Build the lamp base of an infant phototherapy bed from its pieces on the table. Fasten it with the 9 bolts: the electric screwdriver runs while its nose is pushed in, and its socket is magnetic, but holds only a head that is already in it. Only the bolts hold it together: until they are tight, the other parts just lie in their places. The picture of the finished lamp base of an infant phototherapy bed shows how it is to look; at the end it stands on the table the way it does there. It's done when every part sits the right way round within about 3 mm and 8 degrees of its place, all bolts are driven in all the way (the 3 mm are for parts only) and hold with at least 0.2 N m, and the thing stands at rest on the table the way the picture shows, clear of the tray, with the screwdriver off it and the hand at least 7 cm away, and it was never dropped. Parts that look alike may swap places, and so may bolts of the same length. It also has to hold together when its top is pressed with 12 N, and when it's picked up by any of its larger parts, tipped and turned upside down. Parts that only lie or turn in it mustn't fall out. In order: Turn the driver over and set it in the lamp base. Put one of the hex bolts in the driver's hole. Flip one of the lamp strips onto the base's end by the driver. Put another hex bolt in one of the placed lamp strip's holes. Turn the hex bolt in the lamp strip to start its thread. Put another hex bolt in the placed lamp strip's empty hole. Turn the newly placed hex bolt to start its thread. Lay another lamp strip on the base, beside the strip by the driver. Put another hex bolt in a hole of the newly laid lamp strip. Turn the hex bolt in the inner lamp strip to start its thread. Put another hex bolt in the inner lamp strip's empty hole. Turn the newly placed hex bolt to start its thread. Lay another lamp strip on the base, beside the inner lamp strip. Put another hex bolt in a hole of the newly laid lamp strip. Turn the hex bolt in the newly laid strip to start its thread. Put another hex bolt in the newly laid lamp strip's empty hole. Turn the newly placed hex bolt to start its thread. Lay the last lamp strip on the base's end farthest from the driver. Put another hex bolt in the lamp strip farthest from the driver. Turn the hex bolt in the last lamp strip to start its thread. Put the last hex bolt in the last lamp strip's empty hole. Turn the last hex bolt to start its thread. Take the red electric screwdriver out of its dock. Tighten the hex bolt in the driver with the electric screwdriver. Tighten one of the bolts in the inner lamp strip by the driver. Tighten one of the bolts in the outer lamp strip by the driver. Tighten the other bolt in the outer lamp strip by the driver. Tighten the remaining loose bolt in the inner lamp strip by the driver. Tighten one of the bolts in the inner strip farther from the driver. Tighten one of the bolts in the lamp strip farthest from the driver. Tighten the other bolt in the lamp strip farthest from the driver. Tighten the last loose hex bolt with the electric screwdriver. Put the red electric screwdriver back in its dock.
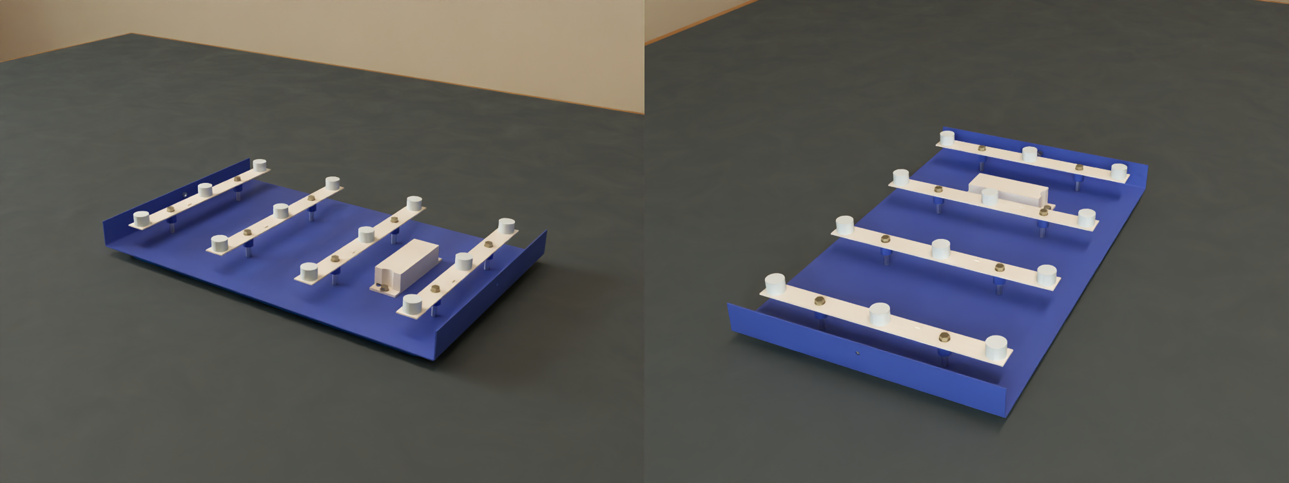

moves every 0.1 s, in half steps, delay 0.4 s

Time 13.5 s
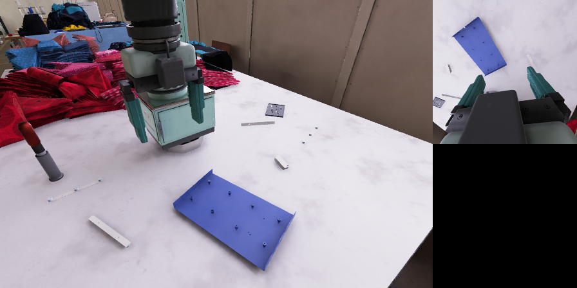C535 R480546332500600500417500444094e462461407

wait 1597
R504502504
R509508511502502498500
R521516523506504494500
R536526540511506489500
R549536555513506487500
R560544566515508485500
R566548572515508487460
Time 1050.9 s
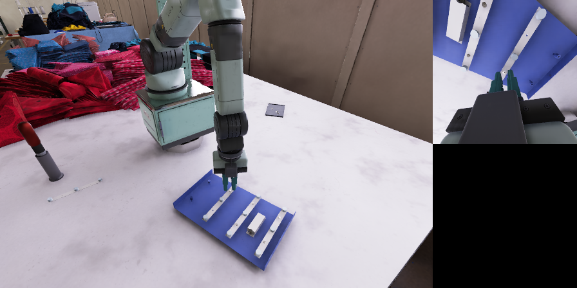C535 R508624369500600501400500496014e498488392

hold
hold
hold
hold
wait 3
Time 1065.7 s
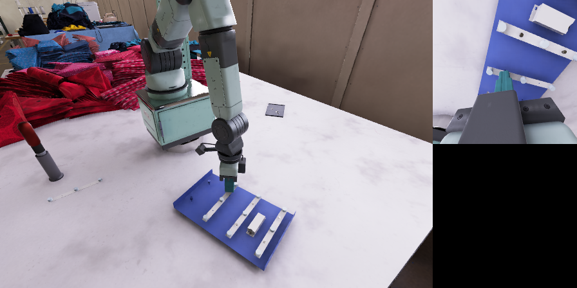C535 R508627369500600500504500400000e490490385

R500504500500400500500
R500504500500400500500
R500502500500426500500
hold
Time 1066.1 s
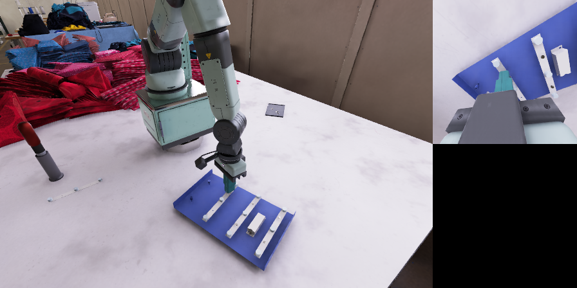C535 R508627369500600500562500421000e487490382

R500504502500520500500
R500504502500564500500
R500504502500590500500
R500504500500600500500
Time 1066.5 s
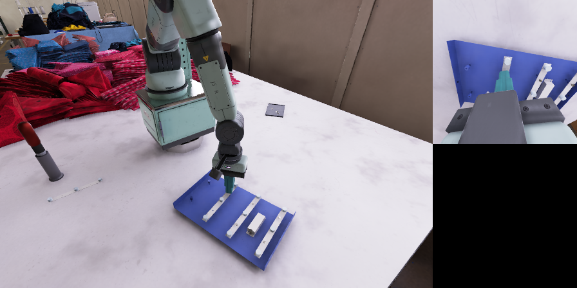C535 R508626369500600500597500475000e482491379

R500504500502600500500
R500502500502600500500
R500502500500602500500
R500504500498602500500
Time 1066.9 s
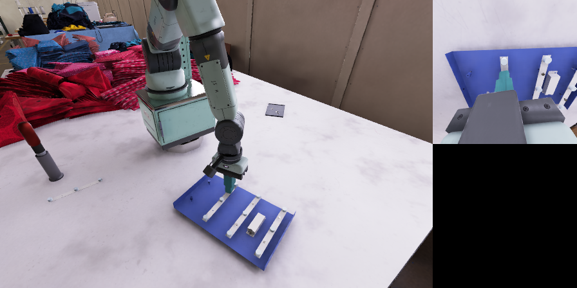C535 R508627369500600499583500444000e485490381

R500504500500602500500
R500504502500602500500
R500502500500600500500
R500502500500600500500
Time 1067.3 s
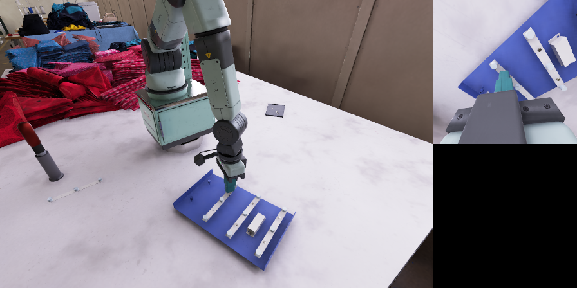C535 R508626369500600500529500404000e489490384

R500504500500602500500
R500504500500600500500
R500502500500602500500
R500502500500600500500
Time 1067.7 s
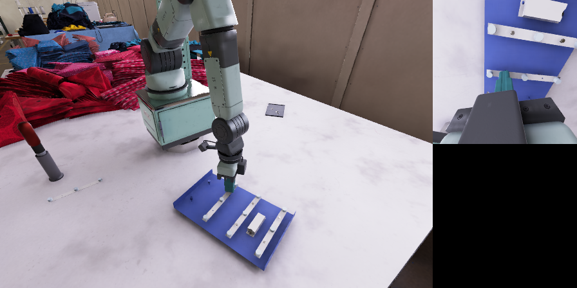C535 R508626369500600500460500408000e493489386

R500504500500600500500
R500504500500600500500
R500504500500602500500
R500502502500602500500
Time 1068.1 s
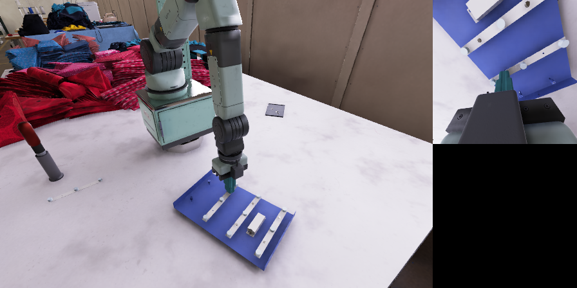C535 R508626369500600500407500464000e497490389

R500502500500600500500
R500502500500598500500
R500502500500572500500
R500502500500534500500
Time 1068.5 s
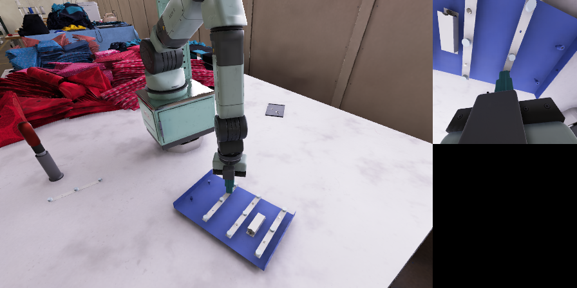C535 R508627369500600500405500532000e501490392

hold
R500502500500502500500
hold
hold
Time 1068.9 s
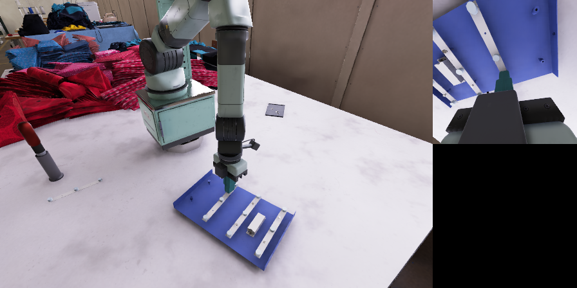C535 R508627369500600500438500579000e504491394

hold
hold
hold
hold
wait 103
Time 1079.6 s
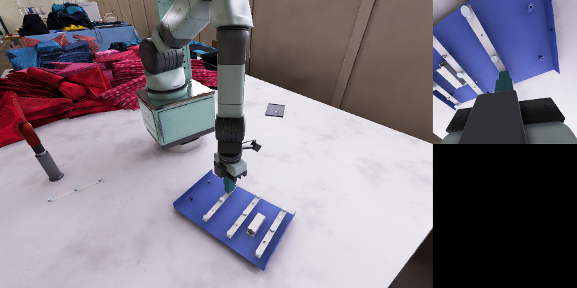C535 R508627369500600500439500579000e504491394

R500500500
R500494500
R500482500
R500470498
R500456498
R502446498500500500524
R500442500
R500448502
